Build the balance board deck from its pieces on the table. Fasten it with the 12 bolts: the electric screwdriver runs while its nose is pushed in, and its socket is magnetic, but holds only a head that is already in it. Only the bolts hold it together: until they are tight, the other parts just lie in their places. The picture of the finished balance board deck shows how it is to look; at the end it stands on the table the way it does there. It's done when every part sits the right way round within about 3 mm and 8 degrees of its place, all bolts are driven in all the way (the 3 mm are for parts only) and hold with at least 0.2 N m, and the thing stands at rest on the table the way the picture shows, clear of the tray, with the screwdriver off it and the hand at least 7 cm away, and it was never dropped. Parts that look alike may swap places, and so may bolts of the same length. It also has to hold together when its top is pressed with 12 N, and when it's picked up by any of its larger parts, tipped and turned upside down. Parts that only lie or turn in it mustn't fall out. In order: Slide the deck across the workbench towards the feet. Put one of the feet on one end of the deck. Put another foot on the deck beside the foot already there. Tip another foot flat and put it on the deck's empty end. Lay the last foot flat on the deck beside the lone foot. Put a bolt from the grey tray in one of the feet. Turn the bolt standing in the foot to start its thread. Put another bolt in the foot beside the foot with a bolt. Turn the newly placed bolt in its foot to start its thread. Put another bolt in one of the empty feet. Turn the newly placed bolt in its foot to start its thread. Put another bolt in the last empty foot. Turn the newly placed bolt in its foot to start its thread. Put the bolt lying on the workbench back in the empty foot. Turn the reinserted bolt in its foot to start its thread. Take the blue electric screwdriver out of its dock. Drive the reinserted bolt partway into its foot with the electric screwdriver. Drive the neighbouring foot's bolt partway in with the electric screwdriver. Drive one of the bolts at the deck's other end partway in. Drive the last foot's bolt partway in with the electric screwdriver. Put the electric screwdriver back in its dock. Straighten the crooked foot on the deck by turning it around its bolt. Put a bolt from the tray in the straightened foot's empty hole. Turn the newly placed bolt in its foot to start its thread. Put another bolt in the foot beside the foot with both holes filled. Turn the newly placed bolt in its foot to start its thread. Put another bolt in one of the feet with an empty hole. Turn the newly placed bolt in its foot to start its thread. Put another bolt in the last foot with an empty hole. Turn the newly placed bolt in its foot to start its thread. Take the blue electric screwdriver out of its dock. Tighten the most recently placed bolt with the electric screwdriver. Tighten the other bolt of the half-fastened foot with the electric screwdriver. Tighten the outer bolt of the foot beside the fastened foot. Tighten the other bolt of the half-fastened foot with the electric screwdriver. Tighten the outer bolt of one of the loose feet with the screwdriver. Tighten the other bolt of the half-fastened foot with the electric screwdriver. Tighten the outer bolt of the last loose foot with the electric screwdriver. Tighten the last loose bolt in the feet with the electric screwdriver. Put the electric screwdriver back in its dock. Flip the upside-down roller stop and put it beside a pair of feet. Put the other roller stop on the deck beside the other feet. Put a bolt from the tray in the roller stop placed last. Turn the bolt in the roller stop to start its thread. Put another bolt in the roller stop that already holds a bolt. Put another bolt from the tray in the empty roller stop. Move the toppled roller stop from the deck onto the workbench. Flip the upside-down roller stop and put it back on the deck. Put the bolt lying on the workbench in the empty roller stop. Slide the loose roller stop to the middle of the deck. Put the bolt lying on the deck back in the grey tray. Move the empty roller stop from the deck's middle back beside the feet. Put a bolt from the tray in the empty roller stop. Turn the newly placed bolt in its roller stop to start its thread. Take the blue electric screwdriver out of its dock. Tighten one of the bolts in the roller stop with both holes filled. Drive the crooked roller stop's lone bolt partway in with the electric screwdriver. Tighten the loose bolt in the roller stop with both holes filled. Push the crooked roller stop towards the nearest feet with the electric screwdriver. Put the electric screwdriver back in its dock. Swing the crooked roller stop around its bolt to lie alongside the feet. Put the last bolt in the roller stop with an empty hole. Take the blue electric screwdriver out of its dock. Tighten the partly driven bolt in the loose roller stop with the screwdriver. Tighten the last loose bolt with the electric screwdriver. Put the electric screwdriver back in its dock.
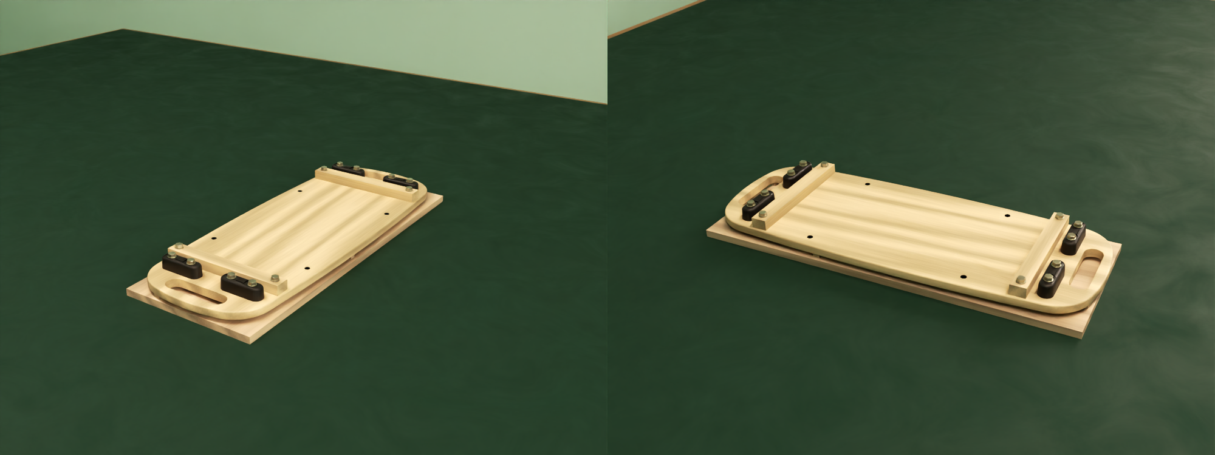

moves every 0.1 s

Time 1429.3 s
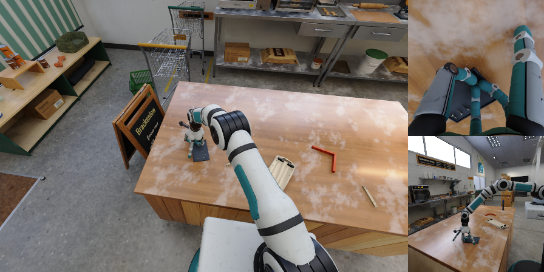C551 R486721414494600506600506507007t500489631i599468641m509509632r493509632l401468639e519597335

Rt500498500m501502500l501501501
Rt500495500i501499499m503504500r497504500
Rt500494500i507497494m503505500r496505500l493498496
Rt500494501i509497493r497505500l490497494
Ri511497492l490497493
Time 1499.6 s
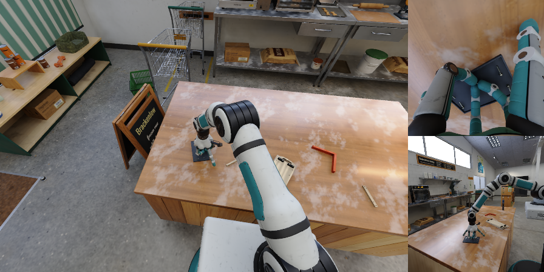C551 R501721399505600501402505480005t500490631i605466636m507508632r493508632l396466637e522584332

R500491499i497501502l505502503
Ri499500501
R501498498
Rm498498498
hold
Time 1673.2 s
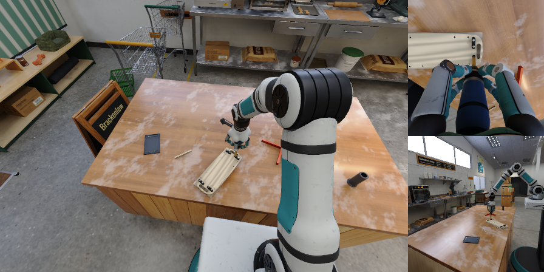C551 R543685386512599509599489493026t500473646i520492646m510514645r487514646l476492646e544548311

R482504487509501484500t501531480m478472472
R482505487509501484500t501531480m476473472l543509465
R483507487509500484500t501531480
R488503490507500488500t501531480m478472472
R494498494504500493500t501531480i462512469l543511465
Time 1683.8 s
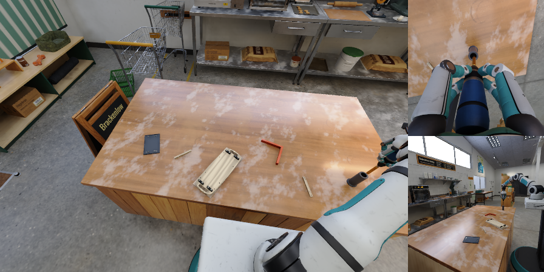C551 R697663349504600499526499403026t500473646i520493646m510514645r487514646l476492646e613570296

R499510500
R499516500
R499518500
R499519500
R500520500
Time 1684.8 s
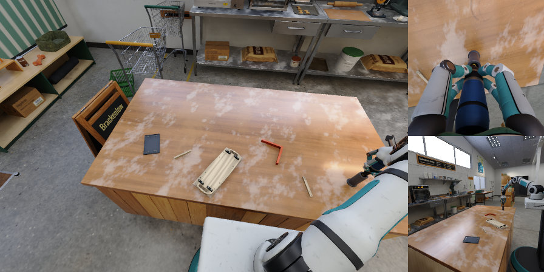C551 R697685349503600500526499403026t500473646i520493646m510514645r487514646l476492646e617579298

R499507499
hold
R499499499
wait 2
Rm479471472
hold
R498499499
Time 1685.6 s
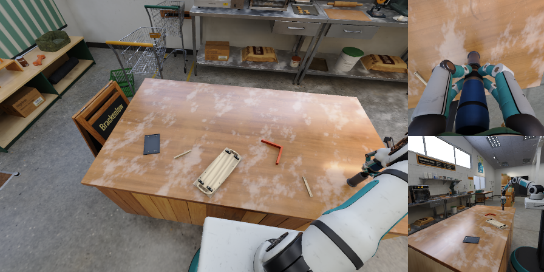C551 R697687349503600500526499403026t500473646i520493646m510514645r487514646l476492646e618580299

R498501499
R499503499
R499503499
R499503498
R499503499m479471471
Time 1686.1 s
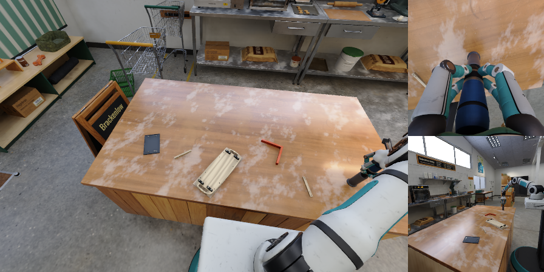C551 R697690349503600500526499403026t500473646i520493646m510514645r487514646l476492646e618582299

hold
R499499500r523467467
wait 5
R499500500t500526485i468510478m482475479r520472476l537510474
Rt500511495i486504493m492490493r508488492l516504492
Rt500499500i500500501m500499500r500499500l501500500
Ri501500500m501500500r499500500l500499500
Rt500499500m501500500
Ri500500499m500500499r500500499l501500499
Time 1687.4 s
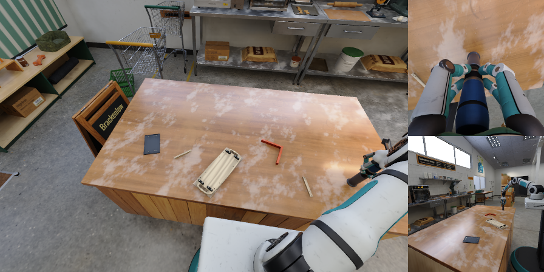C551 R697690349503600500526499403031t500471646i522492646m511517646r485517647l473491647e618582299

Rt500498499i502499499m501501499r500501499l499499499
Rt500493499i508497499m505506499r497506499l495498499
Rt500488500i515495499m512514500r492514499l491496499
Rt500487501i515496501m513516501r489518499l488496500
Rt500489501i513496501m510514501r491514500l489497500
Rt500494501i508498501m505508501l494498501
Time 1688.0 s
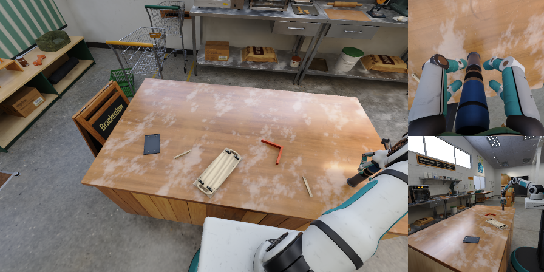C551 R697690349503600500526499403065t500457646i537488646m523531646r476532646l462487646e618582299

R499498499t500498501r499502501
R499485499t500501500m501501501
R500470499t500502500
R500460499
R499460498
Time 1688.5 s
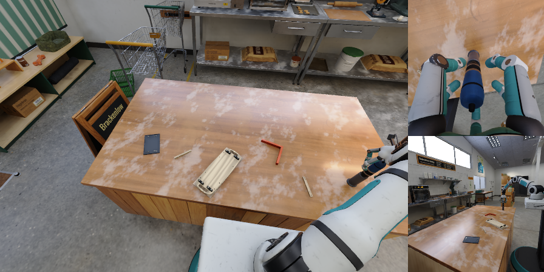C551 R697680349503600500526499403070t500456647i541486646m525535647r475535647l459486647e616577298

R498461498t500501500
R498462498
R498463499
R499467500
R499476500
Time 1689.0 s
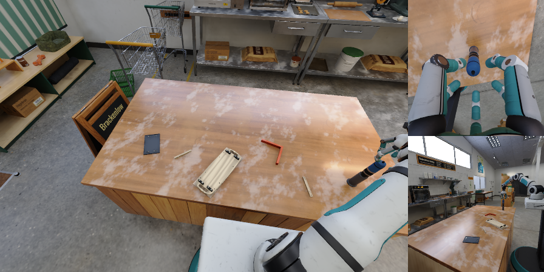C551 R697660349503600500526500403070t500457647i541486646m525535647r475534647l459486647e613569295

R499484500
hold
R499497499
hold
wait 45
Rt500499500i502500501m501501500r499501500l498500500
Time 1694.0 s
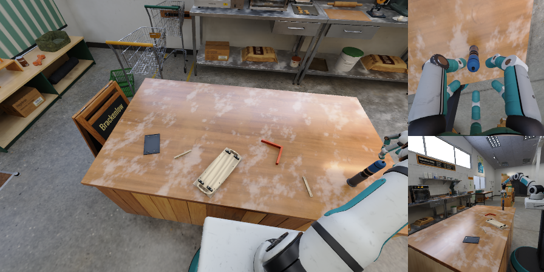C551 R697656349503600500526499403070t500457647i541486646m525535647r475534647l459486647e612568295

Rt500491502i512497502m506507502r494508502l488496502
Rt500474504i533489503m515520504r485521504l467489503
Rt500460502i557481491m520528502r477532502l442481491
Rt500464498i554482485m520528498r478530498l446483485
Rt500478496i535489485m515521496r486520496l465489485
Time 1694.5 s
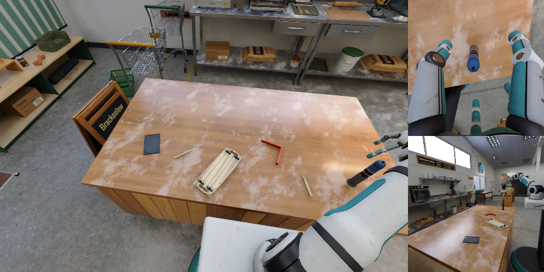C551 R697656349503600500526499403148t500416649i597468641m547564649r451567649l403468640e612568295

Rt500490497i516495490l485495490
Ri510497492l490497492
Ri508497493l492498494
Rl495498496
R496499499500498500500t500502500m500499500r500499500l497499497
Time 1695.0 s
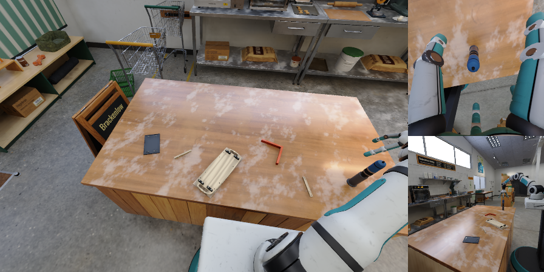C551 R697656349503600500526499403158t500410647i611464630m553572647r448572647l388464630e612568295

R480499499500486500500t500506500m498497500r502497500
R461500499500473501500t500509500m495494500r504494500
R454506498500469501500t500510499m494492499r506492499
R456516497499470500500t500510499i501500500m494492499r506492499
R462526498499473501500t500508499m494492499r506492499
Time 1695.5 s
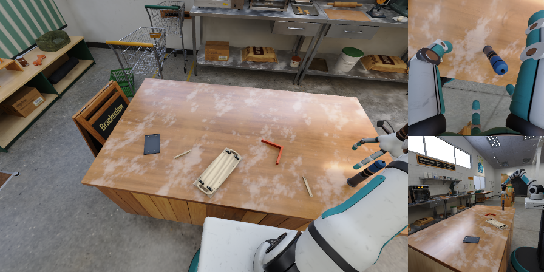C551 R678662349502600500568499427137t500424646i613463629m545562647r455562647l387463629e603556293

R466533499500476501500t500506500m494492500r506492500
R468537498500478501500t500505500m494491500r506491500
R468538497500479501500t500505500m493491500r507491500
R468539498500479501500t500507500m493490500r507491500
R468540499500478500500t500508500m493490500r507491500
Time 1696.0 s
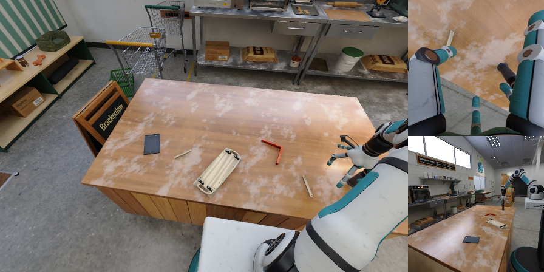C551 R661683348501600500592500461110t500433646i613463629m536549646r464550646l387463629e600556296

R468539500500478500500t500508500m493490500r507490500
R468537499500479501500t500508500m493491500r507490500
R469536498500480501500t500508500m493491500r507490500
R469536498500481500500t500508500m493490495r507490496
R470532498500487500500t500509500m493490492r507490492
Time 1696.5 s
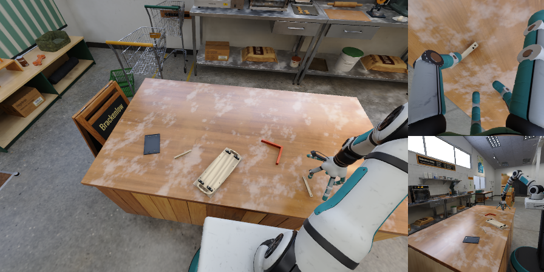C551 R644704348500600500600500497078t500445646i613463629m525535644r475535645l387463629e599560303

R471528498500493500500t500510500m494491489r506491489
R475523499501497500500t500511498m494492490r506492489
R479519499t500511494m494492493r506492493
R485512499t500511491m494492497r506492497
R490507498t500510489m494492499r506492499
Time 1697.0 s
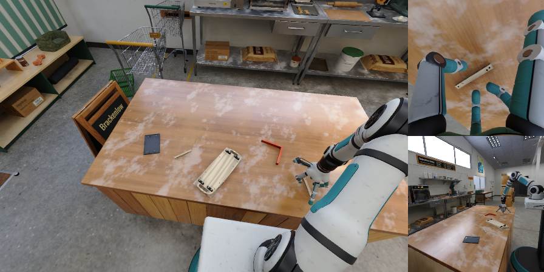C551 R633714348500600500600500501048t500461641i613463629m517523633r483523633l387463629e598564308

R495503498t500510492m497496500r503496500
Rt500510495m498497500r502497500
Rt500509498
Rt500507499
Rt500496501m498498499r502498499l500500501
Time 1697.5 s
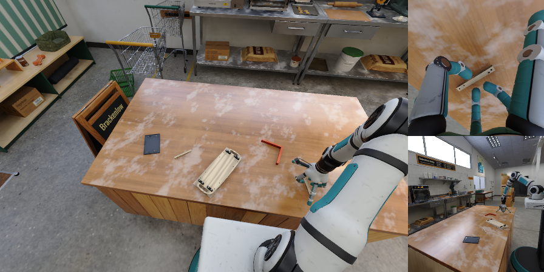C551 R632715347500600500600500501030t500476633i613463629m513518633r487518633l387463629e598564308

Rt500505495i497501502m495493495r505493495l502501502
Rt500511491i494502505m492489491r508489491l505502505
Rt500512492i494502505m494491493r506491493l506502505
Rt500499504i503499498m504505504r496505504l498499499
hold
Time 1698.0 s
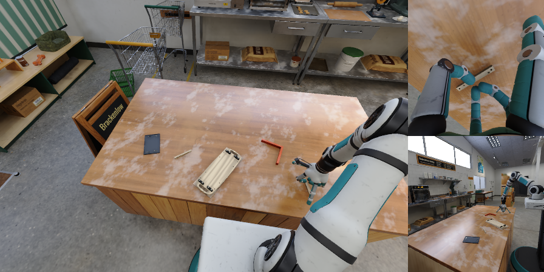C551 R632715347500600500600500501016t500482629i610464632m509511629r491512629l390464632e598564308

hold
hold
hold
hold
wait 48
R503499498500500498500t500498500m501503500r499502500
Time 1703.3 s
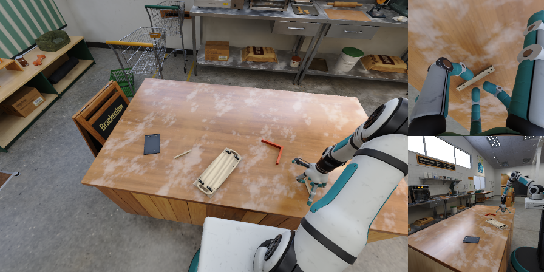C551 R632715347500600500600500501028t500478633i612463630m513517633r487517633l388463629e598564308

R512499494500500491500t500494500m503505500r496505500
R517500492500499486500t500491500m505508500r495508500
R515500492500499486500t500489504m507509504r493509504
R511502495500500489500t500490507m507509507r493509507
R505505497t500493506
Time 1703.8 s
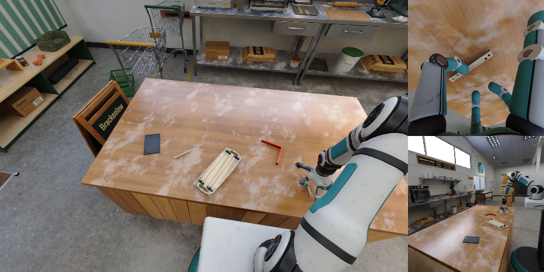C551 R640715344519598500598481502051t500466636i612463629m520527636r480527636l388463629e597563308

R501508498
R500509499t500498501
R500508499
Rt500500499
hold
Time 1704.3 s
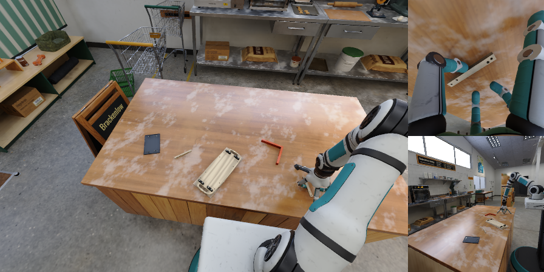C551 R640719344520598500598480502058t500463639i612463629m522530639r478530639l388463629e598566310

Rt500499500
Rt500498501
hold
R501500499t500498502
R504500499
R505500499t500498502
Rt500498501
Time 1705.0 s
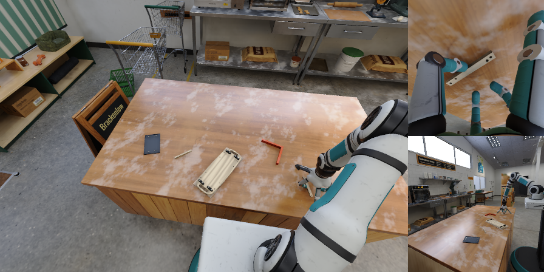C551 R641719344520598500598480502060t500461639i612463629m522530639r478530639l388463629e599566310

Rt500499501
R501501500
R508498500t500501500
R522492500
R526490500
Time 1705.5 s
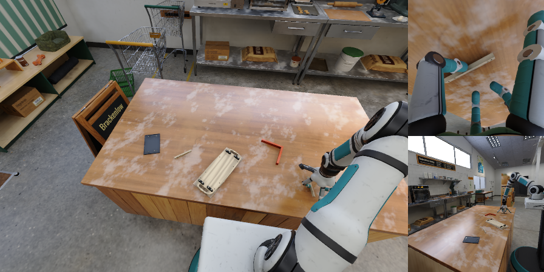C551 R647717344520598500598480502059t500462639i612463629m522530639r478530640l388463629e600567308

R517492499
R506497499
R501500500
R499503500
R499505500
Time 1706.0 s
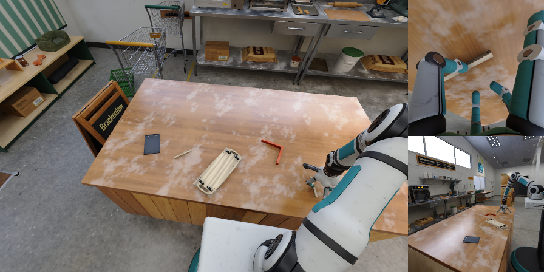C551 R650717344520598500598480502058t500463638i612463629m522530639r478530640l388463629e602567308

R503505500t500499501
R508502500
R513500500t500497503
R515498500t500499503
R513499500
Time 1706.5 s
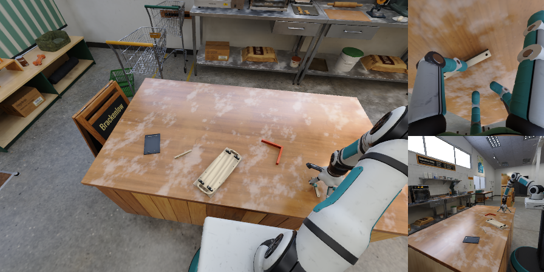C551 R654716345520598500598480502060t500461640i612463629m522530639r478530640l388463629e603568307

Rt500501500
hold
Rt500501499
hold
R500499499
R500496499t500504496m498498496r502498496
